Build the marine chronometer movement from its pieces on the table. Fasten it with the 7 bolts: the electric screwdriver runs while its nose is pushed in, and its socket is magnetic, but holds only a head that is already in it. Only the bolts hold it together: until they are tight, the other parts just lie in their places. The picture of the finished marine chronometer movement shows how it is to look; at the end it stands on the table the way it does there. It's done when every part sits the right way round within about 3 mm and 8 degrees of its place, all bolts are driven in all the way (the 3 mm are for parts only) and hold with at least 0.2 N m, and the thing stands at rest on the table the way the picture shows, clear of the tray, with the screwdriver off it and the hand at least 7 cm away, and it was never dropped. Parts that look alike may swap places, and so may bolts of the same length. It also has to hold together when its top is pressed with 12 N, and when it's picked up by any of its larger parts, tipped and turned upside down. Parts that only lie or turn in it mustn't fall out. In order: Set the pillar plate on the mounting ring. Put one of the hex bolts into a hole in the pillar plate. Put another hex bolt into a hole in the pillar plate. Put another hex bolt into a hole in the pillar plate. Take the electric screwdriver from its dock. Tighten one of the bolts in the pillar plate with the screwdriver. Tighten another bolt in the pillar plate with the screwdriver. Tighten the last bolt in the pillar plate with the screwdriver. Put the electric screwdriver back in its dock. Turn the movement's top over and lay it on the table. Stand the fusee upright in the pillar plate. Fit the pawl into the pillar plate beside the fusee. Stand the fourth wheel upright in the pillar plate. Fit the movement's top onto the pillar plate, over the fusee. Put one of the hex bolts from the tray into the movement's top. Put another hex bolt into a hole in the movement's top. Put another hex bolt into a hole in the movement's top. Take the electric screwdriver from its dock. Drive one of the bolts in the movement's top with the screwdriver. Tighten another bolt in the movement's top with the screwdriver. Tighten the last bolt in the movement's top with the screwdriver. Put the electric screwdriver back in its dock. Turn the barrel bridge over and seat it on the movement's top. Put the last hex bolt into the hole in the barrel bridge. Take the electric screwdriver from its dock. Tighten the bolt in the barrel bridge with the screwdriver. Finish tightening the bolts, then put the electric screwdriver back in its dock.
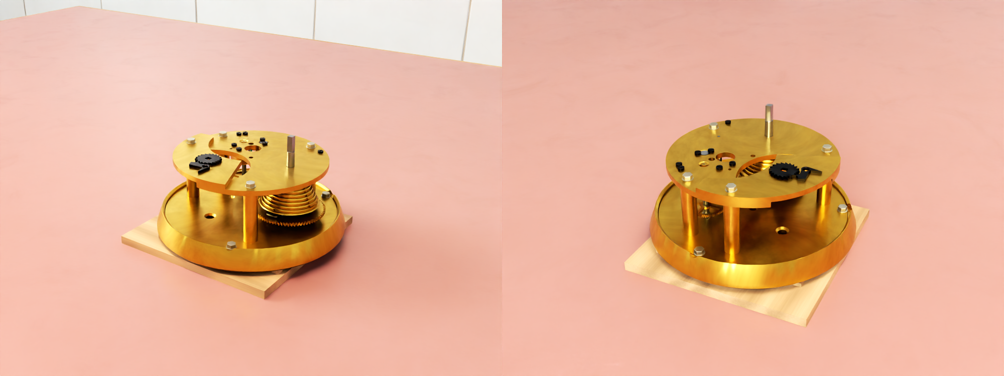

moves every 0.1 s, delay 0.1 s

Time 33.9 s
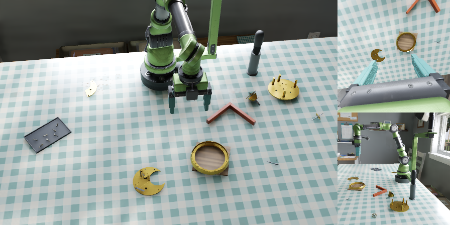C550 R515736453500600500599500512094e496677528

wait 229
R502501501500499500500
R507503502500497500500
R514505505500494500500
R522509508500490500500
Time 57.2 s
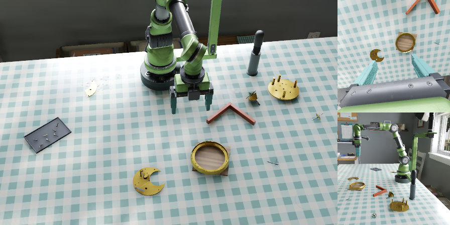C550 R517737453500600500599500515094e497677528

R529512511499486500500
R536515513499484500500
R540516515499482500500
R541517517499482500500
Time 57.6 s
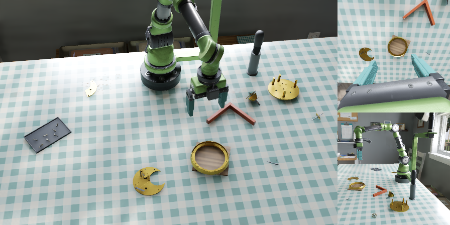C550 R533744459500600499592501539094e500677530

R540518518499482500500
R539518520499481500500
R539518522499481500500
R539518524500482500500
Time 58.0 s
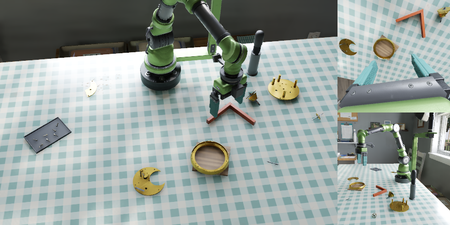C550 R548751467500600498579502561094e503677530

R538518526500482500500
R537517526499482500500
R537517527499481500500
R536517529499481500500
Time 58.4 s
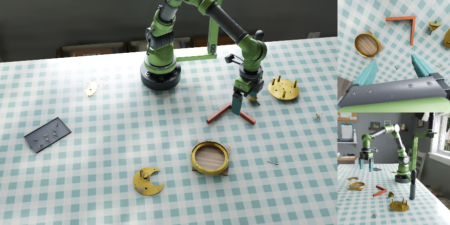C550 R564759478500600497560503580094e508679530

R534517531499482500500
R534517533499482500500
R534517534499482500500
R531518534499482501500
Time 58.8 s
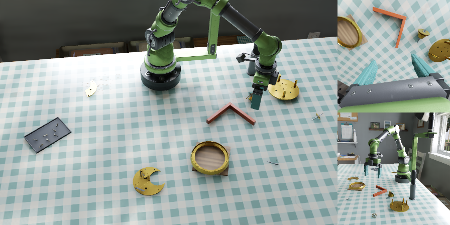C550 R579766492501600495535504594094e514681530

R530518535500481501500
R529518537500481500500
R528518538499482500500
R527517539499482501500
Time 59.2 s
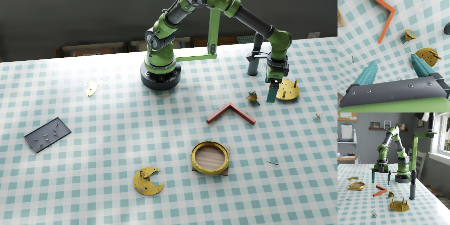C550 R592774508501600495507505600094e522684530

R526517539499482501500
R525517539499482501500
R523516538499483501500
R520515534500485500500
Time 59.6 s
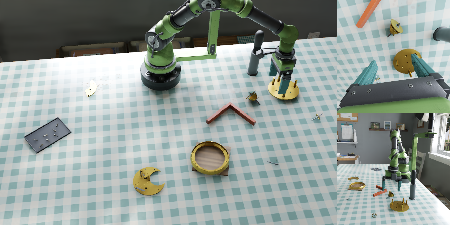C550 R605783527500600493477507597094e535691533

R515512527500488500500e514511501
R509508518500491500500
R505505510500495500500
hold
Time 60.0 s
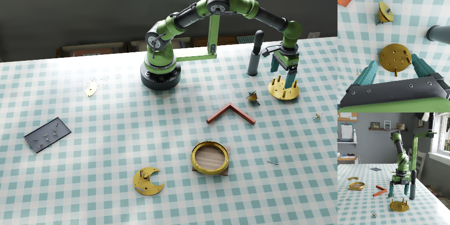C550 R609787536501600493463507593094e539694533

R500500501
R500500500500500500500
R500500500
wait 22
R500501500
R500503499
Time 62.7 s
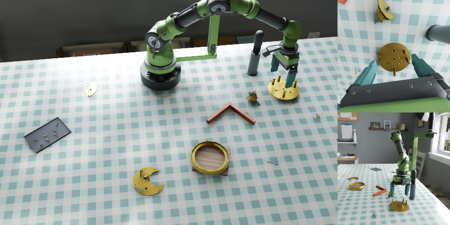C550 R609787536501600493463507593094e540694533

R499506498
R499509497
R499512497e503505494
R499513497
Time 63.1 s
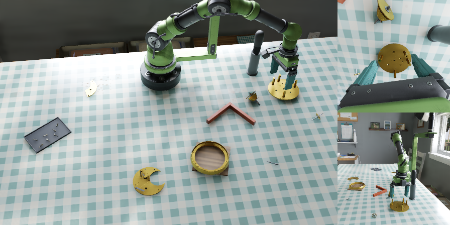C550 R609790535501600493463507593094e540696532

R499512498
R500511499
R500511499
R500510499
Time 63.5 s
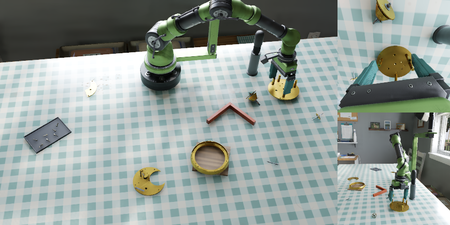C550 R609795534501600493463507593094e542698531

R500510500
R500509500
R500506499
R501504499
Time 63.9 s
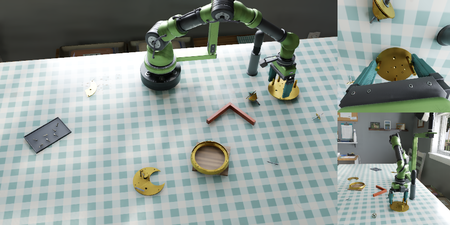C550 R609799534501600493463507593094e543699531

hold
R500501500
R500500500500500500460
R500500500500500500460
R500500500500500500460
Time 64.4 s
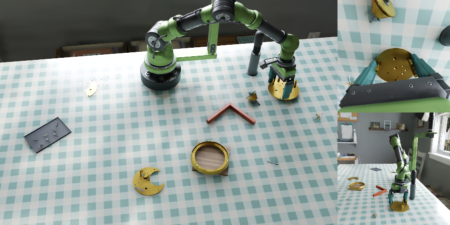C550 R609800534501600493463507593094e544700530

hold
hold
R500500500500500500490
R500500500500500500490
R500500500500500500490
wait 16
R500498500
R500495500
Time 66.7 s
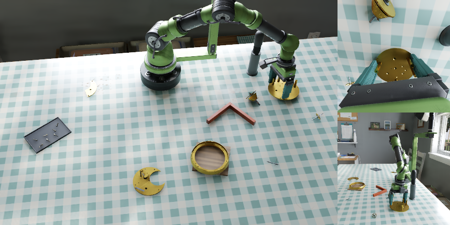C550 R609800534501600493463507593090e544700530

R500490499
R500485497500502499500
R497483493500506499500
R493484488500509498500
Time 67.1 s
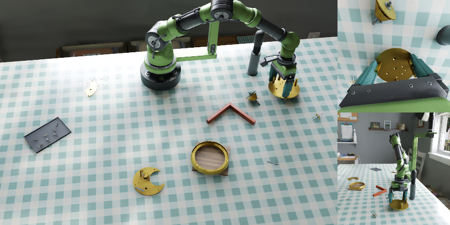C550 R608796533500600493465507594090e542698531

R489489481501512498500
R486493476501516499500
R485496474501518499500
R485497475501518498500
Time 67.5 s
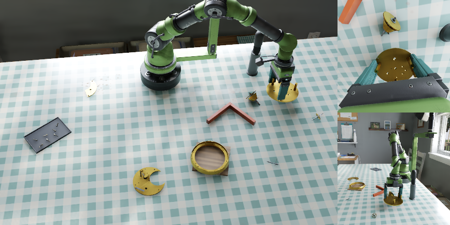C550 R602792523501600494489506599090e536694528

R485497475500518498500
R484497476500518499500
R483497476501519499500
R482497475501519499500
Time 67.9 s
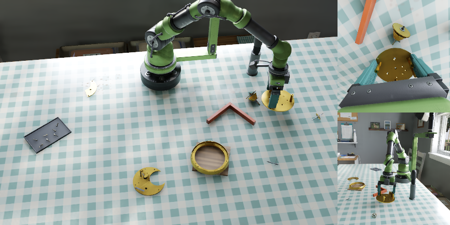C550 R595791512501600494517506598090e531691526

R482498475501518499500
R481497475500518498500
R480496477500518498500
R481496478500518499500
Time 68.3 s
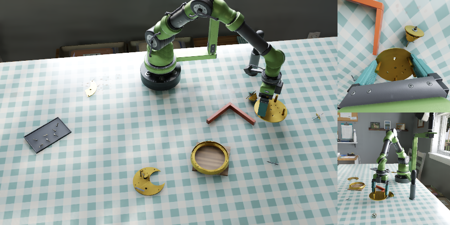C550 R587791502501600495544504590090e526689524

R480497478501518499500
R479497478501518499500
R478497478500519499500
R478497479500519499500
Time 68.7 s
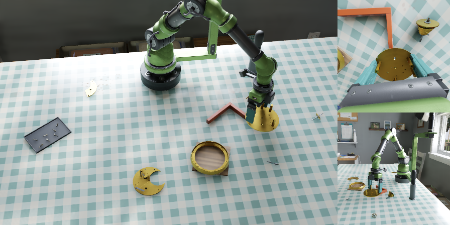C550 R579790493501600496565503576090e522687523

R478497479500518499500
R479496480500518499500
R478497481500518499500
R477498481500518499500
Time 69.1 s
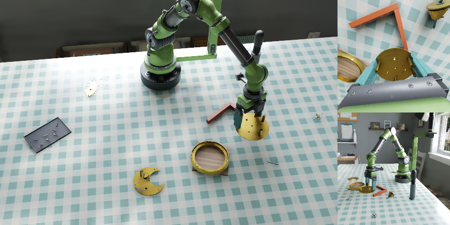C550 R570789484501600496583501555090e518686522

R476498482501518500500
R477498483501518500500
R477497483500519499500
R475496483500519499500
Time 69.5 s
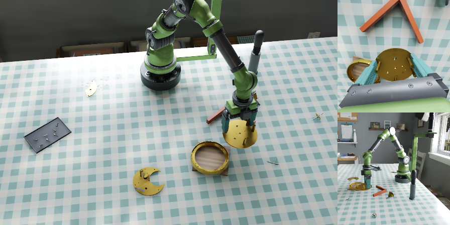C550 R559789476500600498595500530090e514685521

R475496484500518500500
R474497484500518500500
R475497485500518500500
R474498485500518500500
